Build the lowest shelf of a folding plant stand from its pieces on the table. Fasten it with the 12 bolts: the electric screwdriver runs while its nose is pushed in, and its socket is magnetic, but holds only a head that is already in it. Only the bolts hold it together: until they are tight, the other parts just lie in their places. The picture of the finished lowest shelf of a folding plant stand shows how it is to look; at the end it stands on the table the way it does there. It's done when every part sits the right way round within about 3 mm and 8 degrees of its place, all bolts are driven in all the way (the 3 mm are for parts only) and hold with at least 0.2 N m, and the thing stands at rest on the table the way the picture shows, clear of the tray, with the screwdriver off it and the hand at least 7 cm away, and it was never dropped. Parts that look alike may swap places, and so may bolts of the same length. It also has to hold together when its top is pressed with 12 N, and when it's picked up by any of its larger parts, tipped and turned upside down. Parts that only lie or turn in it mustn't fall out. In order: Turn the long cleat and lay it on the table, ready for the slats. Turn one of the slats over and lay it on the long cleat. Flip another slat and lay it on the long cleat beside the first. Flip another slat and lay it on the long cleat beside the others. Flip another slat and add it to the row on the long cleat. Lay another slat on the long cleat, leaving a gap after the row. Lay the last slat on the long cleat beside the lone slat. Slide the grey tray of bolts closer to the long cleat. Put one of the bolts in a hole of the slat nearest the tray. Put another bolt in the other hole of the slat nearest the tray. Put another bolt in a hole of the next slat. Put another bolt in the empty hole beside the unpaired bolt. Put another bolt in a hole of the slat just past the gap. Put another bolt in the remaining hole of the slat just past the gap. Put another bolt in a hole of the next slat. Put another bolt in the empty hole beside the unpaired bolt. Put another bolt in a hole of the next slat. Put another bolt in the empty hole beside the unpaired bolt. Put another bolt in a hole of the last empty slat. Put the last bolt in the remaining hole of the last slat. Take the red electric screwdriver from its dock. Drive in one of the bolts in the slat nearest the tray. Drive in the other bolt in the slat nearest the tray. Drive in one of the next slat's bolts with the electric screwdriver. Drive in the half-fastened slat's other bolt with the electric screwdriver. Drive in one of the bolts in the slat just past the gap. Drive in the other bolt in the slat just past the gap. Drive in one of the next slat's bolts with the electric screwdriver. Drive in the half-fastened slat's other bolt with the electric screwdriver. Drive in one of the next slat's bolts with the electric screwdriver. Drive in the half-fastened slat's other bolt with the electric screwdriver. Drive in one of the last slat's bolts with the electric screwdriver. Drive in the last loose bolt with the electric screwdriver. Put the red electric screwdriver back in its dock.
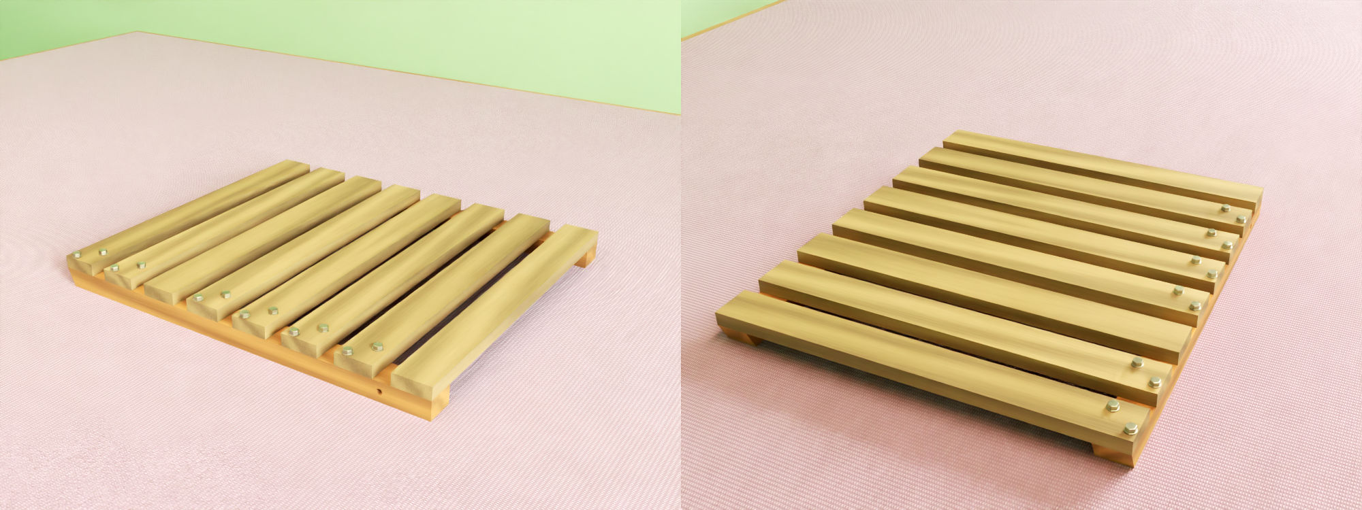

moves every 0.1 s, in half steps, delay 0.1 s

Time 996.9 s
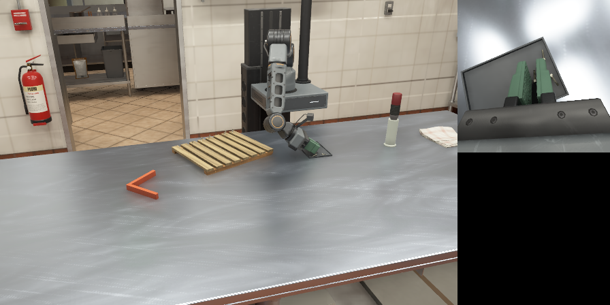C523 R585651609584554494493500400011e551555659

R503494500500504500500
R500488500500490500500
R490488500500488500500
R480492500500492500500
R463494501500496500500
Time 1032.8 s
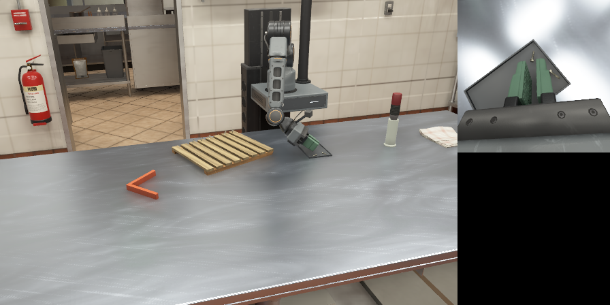C523 R584649610580554474469500405011e551547663

R491498502
hold
hold
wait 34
R504500499
R514500495500506500500
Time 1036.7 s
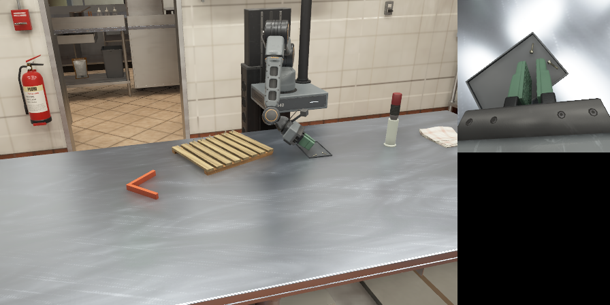C523 R581648610580554474469500405011e549547663

R524502492500514500504
R534502489500520500500
R540502487500524500500
R543502487500524500500
R537506489500520500505
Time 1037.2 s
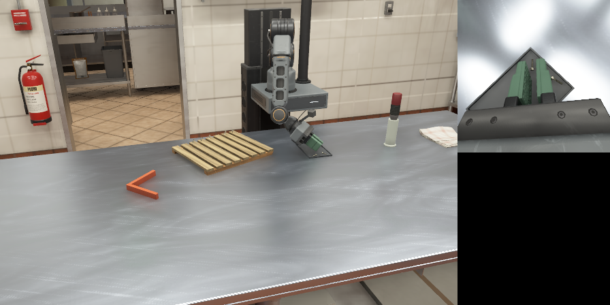C523 R589649608575554462454500411015e555545663

R522510493500514500500
R510512497500508500497
R504512499500502500500
R502512499
R500508500
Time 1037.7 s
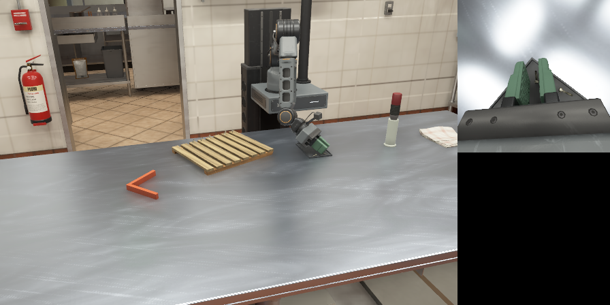C523 R594652607571554456447500415014e560546662

hold
hold
R500502500500500500487
hold
hold
hold
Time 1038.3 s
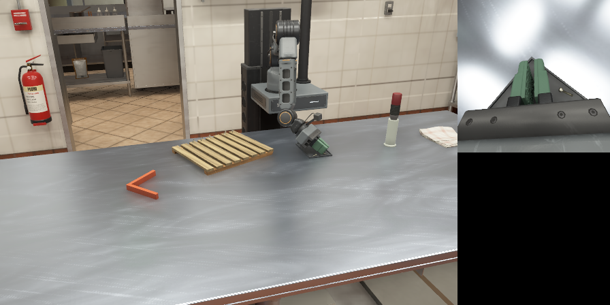C523 R594652607571554455447500415006e560547662

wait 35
R500500500
R498488501
R497472502
R487454503501496502500
R474442499502490503500
R454452492504474509500
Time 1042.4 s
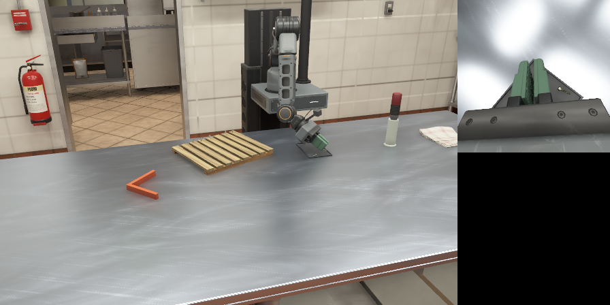C523 R592647607571555456448500415006e559542664

R433474488507458515500
R418490485507450520500
R415496485506448521500
R413498489504448522500
R411498493503450523500
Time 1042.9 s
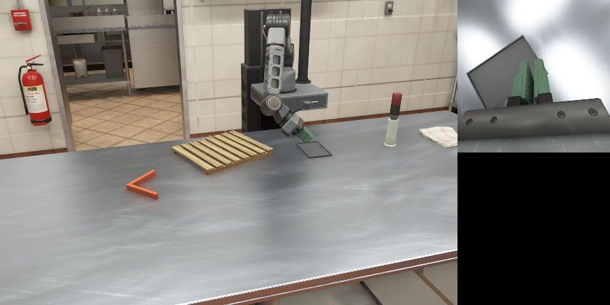C523 R575639604574566485481499402006e550543666

R411498495500450523500
R409498497497448522500
R408500498497448522500
R408502498494448522500
R407504501490448520500
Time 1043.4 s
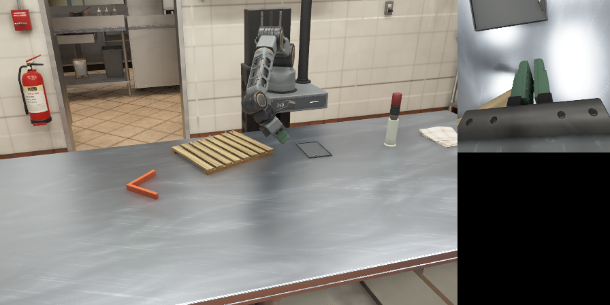C523 R550638602558580517528500404006e542554662

R406502502489448519500
R404502506488448517500
R403504509488448517500
R403506511485446517500
R404506513483446513500
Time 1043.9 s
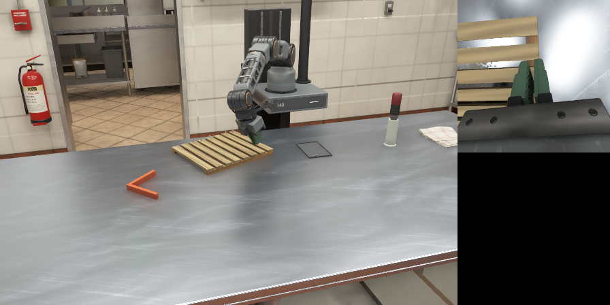C523 R524639603531590530569500428006e537562661

R403506519481448512500
R403506521480448510500
R405504525479448509500
R407502526479446506500
R408500528478448504500
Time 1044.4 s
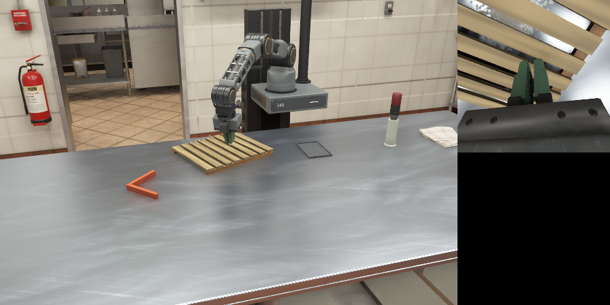C523 R497640608507597523595500468006e529558666

R409502529478448504500
R410502534478448501500
R412500540479450499500
R411500545479450496500
R414502546479450496500
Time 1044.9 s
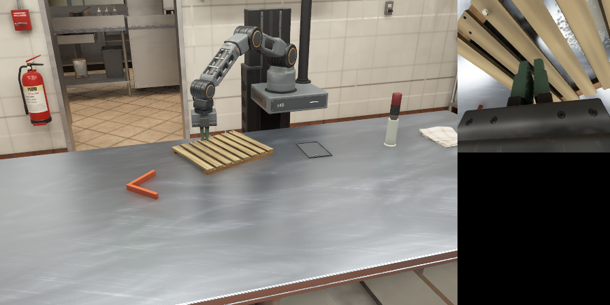C523 R472640616499600504599501516006e519552674

R416504545480450493500
R422508542481452492500
R445520530488466494500
R474532512493482498500
R493530500
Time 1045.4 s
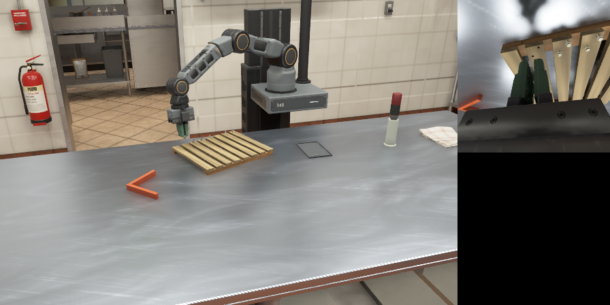C523 R451642627506599488584502555006e507558683

R497518500500498500500
R501510502
R501506502
R500504500
R500502500
